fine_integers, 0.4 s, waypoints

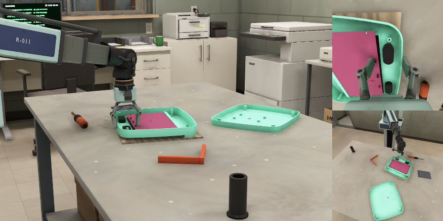R 586 290 39, 2 -1 -100, -98 18 -2, 68. Base. Camera 56 -1239 473, 40 89 -23, 91 -41 -1
58643,28990,3939,-19996,24084,-251,6843,0,0,0

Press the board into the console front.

58577,28924,3976,-19956,24261,-93,5883,1,23,14
